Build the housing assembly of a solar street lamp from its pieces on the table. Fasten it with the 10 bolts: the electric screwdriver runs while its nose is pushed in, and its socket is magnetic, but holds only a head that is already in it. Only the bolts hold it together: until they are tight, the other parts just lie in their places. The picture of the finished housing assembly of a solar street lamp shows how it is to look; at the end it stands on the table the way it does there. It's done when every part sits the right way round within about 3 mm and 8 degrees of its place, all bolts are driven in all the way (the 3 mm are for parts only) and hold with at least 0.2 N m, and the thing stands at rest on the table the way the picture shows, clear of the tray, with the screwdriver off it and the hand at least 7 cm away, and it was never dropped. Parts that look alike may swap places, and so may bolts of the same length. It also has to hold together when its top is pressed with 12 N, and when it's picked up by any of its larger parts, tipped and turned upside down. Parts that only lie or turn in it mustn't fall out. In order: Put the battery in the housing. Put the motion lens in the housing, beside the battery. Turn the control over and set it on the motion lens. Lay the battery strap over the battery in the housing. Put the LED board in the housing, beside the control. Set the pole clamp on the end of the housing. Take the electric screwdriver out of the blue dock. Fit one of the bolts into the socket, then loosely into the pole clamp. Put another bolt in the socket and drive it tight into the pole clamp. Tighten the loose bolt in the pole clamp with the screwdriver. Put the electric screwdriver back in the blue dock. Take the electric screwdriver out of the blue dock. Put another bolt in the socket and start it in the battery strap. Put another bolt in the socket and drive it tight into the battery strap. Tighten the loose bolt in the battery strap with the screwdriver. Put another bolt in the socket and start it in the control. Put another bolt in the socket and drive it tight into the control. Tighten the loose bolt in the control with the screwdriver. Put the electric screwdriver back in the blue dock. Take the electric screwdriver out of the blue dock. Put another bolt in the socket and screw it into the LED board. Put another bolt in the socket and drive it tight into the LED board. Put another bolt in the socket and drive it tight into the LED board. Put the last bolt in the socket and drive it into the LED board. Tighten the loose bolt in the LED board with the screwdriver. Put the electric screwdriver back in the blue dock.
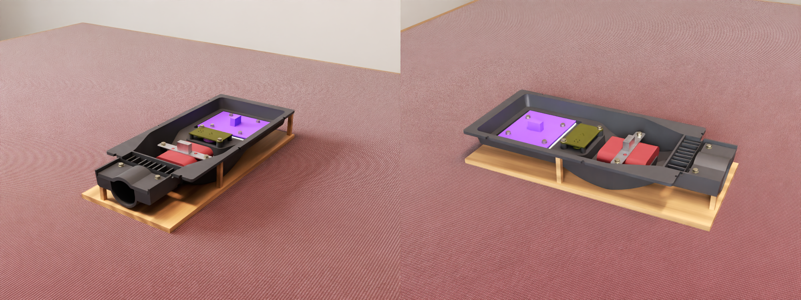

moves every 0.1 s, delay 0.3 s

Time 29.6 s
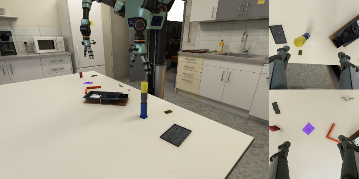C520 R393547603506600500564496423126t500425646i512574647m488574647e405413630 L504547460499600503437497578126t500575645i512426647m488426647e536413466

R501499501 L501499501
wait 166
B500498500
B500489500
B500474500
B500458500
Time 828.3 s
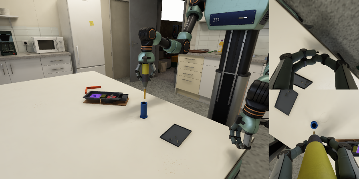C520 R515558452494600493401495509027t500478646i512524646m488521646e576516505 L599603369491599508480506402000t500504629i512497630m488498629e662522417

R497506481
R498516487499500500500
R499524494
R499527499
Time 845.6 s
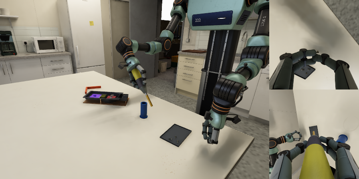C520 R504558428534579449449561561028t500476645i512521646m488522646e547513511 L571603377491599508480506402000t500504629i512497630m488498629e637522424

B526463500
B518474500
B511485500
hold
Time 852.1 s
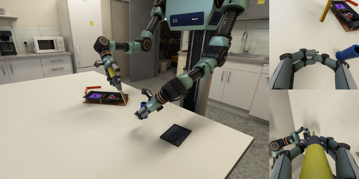C520 R475558437534579449449561561028t500476645i512521646m488522646e514514520 L502592415439571535542492590000t500504629i512497630m488498629e599523441

L493495505514486498500
L493495505514486497500
L494495504514487497500
R503501499 L493497504512489498500
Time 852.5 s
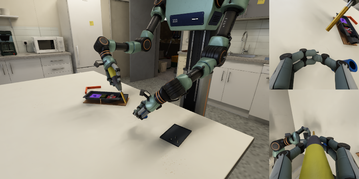C520 R475558437534579449449561561028t500476645i512521646m488522646e514514520 L499590417434566536523472593000t500504629i512497630m488498629e599523441

R506509494 L491502505508492499500
R508513491 L490506506504496500500
R507511491 L491507505
R505506495 L494505504
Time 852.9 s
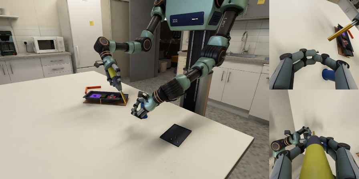C520 R475558437534579449449561561028t500476645i512521646m488522646e514514520 L496588418431563536507456589000t500504629i512497630m488498629e597523442

R503502499 L498501503
R502499501
L501497501500500500500
hold
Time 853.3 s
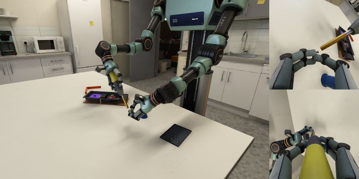C520 R478564433534579449449561561028t500476645i512521646m488522646e515513518 L491591420430562536503452588000t500504629i512497630m488498629e593521441

L501498500
hold
hold
hold
hold
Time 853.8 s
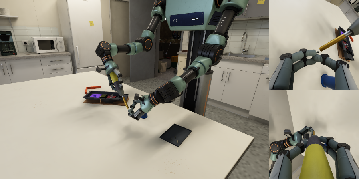C520 R478564433534579449449561561028t500476645i512521646m488522646e516513518 L491591420430562536503452588000t500504629i512497630m488498629e593521441

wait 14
R501498501
R503500500
R504501499
hold
R502499500
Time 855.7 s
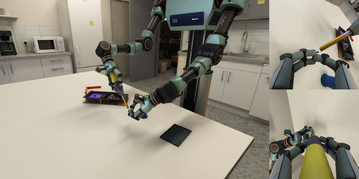C520 R478564433534579449449561561028t500476645i512521646m488522646e516513518 L491591419430562536503452588000t500504629i512497630m488498629e593521441

R502500500
R502500500
R502500501
R501499501500499501500
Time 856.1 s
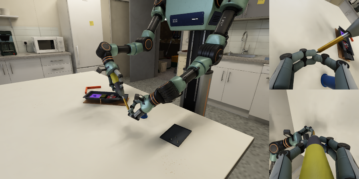C520 R479565432534579449449561561028t500476645i512521646m488522646e516513517 L491591419430562536503452588000t500504629i512497630m488498629e593521441

R500498501498497503500
R500497500497495504500
R501498500496494505500
R502498501496493506500
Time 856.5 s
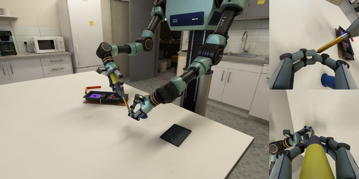C520 R479565432534579449449561560028t500476645i512521646m488522646e516513517 L492591419430562536503452588000t500504629i512497630m488498629e593521441

R503497502495492506500
R503497502494490507500
R502499502494488508500
R501500502493487509500
